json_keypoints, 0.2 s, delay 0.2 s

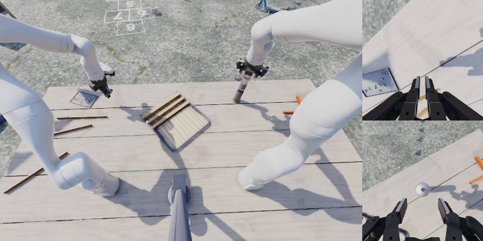R 512 -362 253, 36 -21 -91, -51 -86 0, 63. L 542 399 99, 4 5 -100, -58 -81 -6, 10. Camera -92 -3 811, 52 -2 -85, -4 -100 0
{"right": {"points": [468.8, -336.8, 362.0, 533.2, -326.6, 253.2, 491.4, -397.8, 253.1]}, "left": {"points": [537.6, 393.2, 218.8, 533.2, 387.3, 98.1, 550.7, 411.6, 100.0]}}

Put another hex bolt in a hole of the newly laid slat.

{"right": {"points": [468.8, -336.8, 362.1, 533.2, -326.6, 253.2, 491.4, -397.8, 253.2]}, "left": {"points": [553.4, 487.6, 208.0, 553.1, 487.0, 87.1, 569.8, 511.8, 90.7]}}
